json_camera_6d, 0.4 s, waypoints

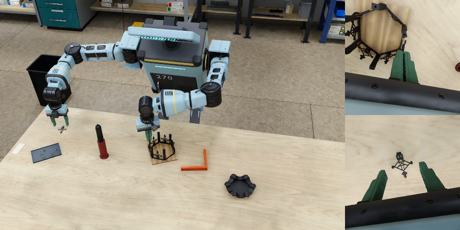R -633 49 2007, 3 77 63, 100 -2 -3, 62. L -119 115 1785, 2 77 64, -97 18 -17, 2. Base. Camera 2098, -3 -77 -64
{"right": {"position": [-0.633, 0.049, 2.007], "rotation": [0.011, -0.635, 0.773, 0.999, -0.017, -0.029], "gripper": 0.062}, "left": {"position": [-0.119, 0.115, 1.785], "rotation": [0.246, 0.618, -0.747, -0.969, 0.176, -0.174], "gripper": 0.002}, "base": [0.000, 0.000, 0.000]}

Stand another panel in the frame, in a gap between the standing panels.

{"right": {"position": [-0.633, 0.052, 2.010], "rotation": [0.014, -0.633, 0.774, 0.999, -0.014, -0.030], "gripper": 0.062}, "left": {"position": [-0.118, 0.116, 1.785], "rotation": [0.245, 0.618, -0.747, -0.969, 0.173, -0.174], "gripper": 0.000}, "base": [0.000, -0.001, 0.000]}
